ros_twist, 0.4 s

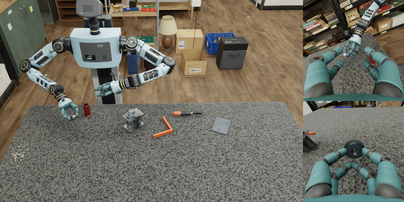R 476 -116 106, 69 56 -45, 55 -82 -17, 29, tips 19 -21 130, 19 24 130, -19 2 128, -19 -8 129. L 407 53 252, 1 -95 -31, -93 11 -36, 48, tips 19 32 131, 19 -32 131, -19 -32 131, -19 32 131. Base. Camera 1596 346 1146, -77 1 -63, 2 100 0

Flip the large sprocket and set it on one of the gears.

right_twist: {linear: {x: 0.008, y: 0.083, z: 0.060}, angular: {x: 0.20, y: -0.49, z: 0.37}}
right_gripper: {position: 0.014}
right_thumb: {thumb_x: 0.000, thumb_y: 0.000, thumb_z: 0.000}
right_index: {index_x: 0.000, index_y: 0.000, index_z: 0.000}
right_middle: {middle_x: 0.000, middle_y: 0.000, middle_z: 0.000}
right_ring: {ring_x: 0.000, ring_y: 0.000, ring_z: 0.000}
left_twist: {linear: {x: 0.000, y: 0.000, z: 0.000}, angular: {x: 0.00, y: 0.00, z: 0.00}}
left_gripper: {position: 0.048}
left_thumb: {thumb_x: 0.000, thumb_y: 0.000, thumb_z: 0.000}
left_index: {index_x: 0.000, index_y: 0.000, index_z: 0.000}
left_middle: {middle_x: 0.000, middle_y: 0.000, middle_z: 0.000}
left_ring: {ring_x: 0.000, ring_y: 0.000, ring_z: 0.000}
cmd_vel: {linear: {x: 0.000, y: 0.000}, angular: {z: 0.000}}
